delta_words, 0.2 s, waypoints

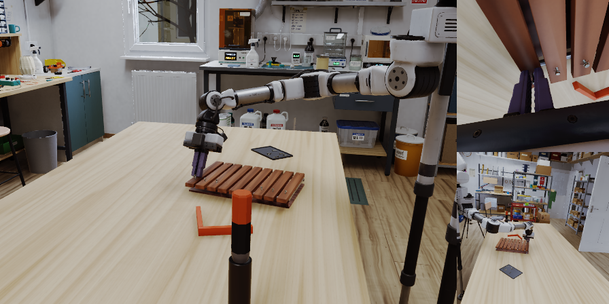R -88 438 1216, -18 89 -42, 90 -3 -43, 6. Base. Camera 494, 0 29 96, 100 -1 0

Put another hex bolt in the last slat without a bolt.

R up 1 tipaway 0 open 6 B500499500
